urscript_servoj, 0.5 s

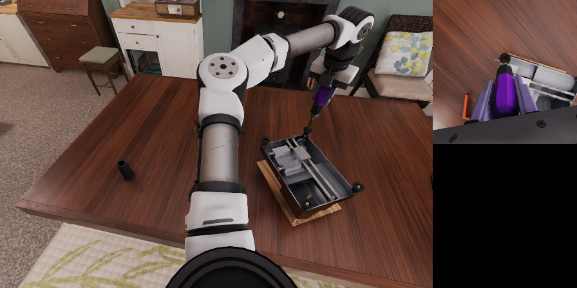R joints -17 106 90 70 78 87 -22, 848 -217 309, 13 -8 -99, -52 -86 0, 29. Torso joints 664. Base. Head 11 48. Camera 247 15 694, 66 13 -74, 19 -98 0
servoj([-0.2986, 1.8571, 1.5718, 1.2227, 1.3591, 1.5256, -0.3924])
rq_move(188)
set_torso([0.664])
set_base([0.000, 0.000, 0.0000])
set_head([0.1889, 0.8388])

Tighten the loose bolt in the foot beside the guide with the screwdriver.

servoj([-0.2327, 1.8480, 1.5906, 1.1092, 1.3511, 1.5681, -0.3409])
rq_move(216)
